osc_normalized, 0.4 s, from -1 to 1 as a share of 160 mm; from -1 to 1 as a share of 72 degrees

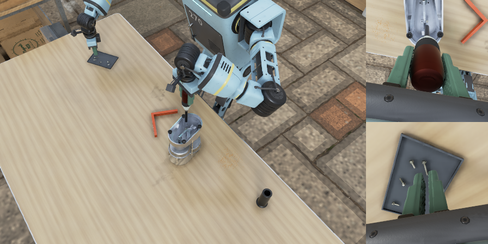R 471 -462 45, 0 0 -100, -40 -92 0, 7. L 417 296 371, 0 0 -100, -1 -100 0, 37. Base. Camera 878 887 1327, -33 -44 -83, -80 60 0

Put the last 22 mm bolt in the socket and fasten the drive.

[0.002, 0.000, -0.140, 0.000, 0.000, 0.007, 0.84, 0.000, 0.000, 0.000, 0.000, 0.000, 0.000, 0.51, 0.000, 0.000, 0.000]
